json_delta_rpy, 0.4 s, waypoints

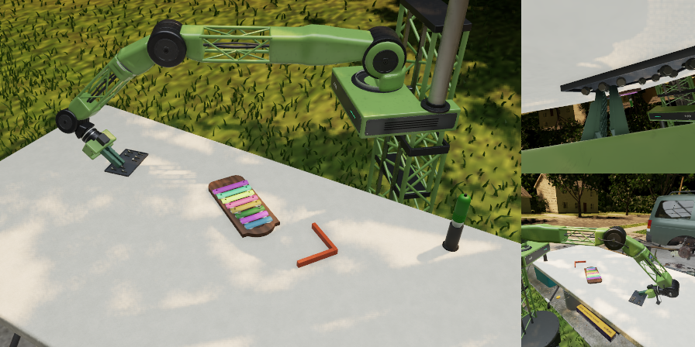R 944 -52 13, -66 49 -58, -59 -80 0, 7. Base. Camera 732 1566 1123, -14 -80 -59, -99 17 1

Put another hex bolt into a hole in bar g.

{"arm": {"position": {"x": -12.4, "y": 7.2, "z": 33.9}, "rotation": {"roll": -2.3, "pitch": -3.2, "yaw": 3.9}, "grip": 0.00}}
